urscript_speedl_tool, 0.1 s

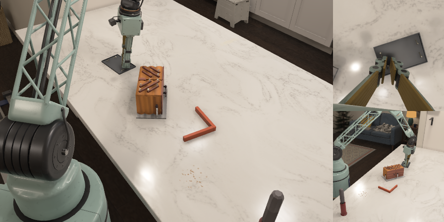R -191 794 1276, -15 99 -4, -28 -1 96, 11. Base. Camera 822, 0 65 76, 100 0 0

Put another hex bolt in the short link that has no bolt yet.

speedl(in_tool([0.000, 0.000, 0.000, 0.00, 0.00, 0.00]), a=5)
rq_move(245)
set_base([0.000, 0.000, 0.00])
